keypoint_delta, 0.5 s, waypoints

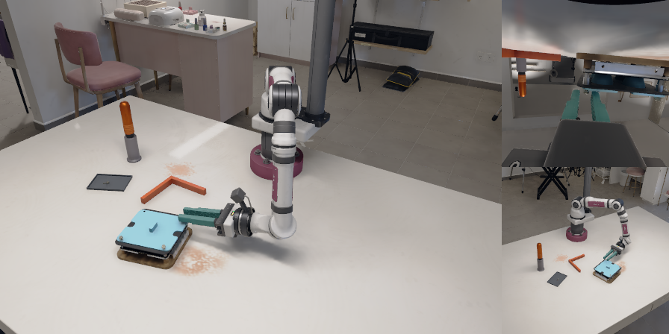R -161 630 777, -95 11 31, -31 0 -95, 17. Camera 1455, 0 53 85, 100 0 0

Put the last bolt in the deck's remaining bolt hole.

R492478514
